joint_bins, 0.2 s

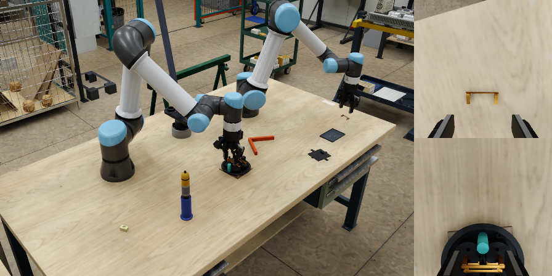R joints 31 12 119 131 91 123, 401 -59 80, -1 -1 -100, -100 2 1, 49. L joints -53 18 114 132 90 22, 480 758 67, 0 0 -100, 97 -26 0, 64. Camera 1393 -1133 1067, -62 59 -52, 69 73 0

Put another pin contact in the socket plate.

128 129 129 131 128 128 132 128 128 128 128 128 128 191
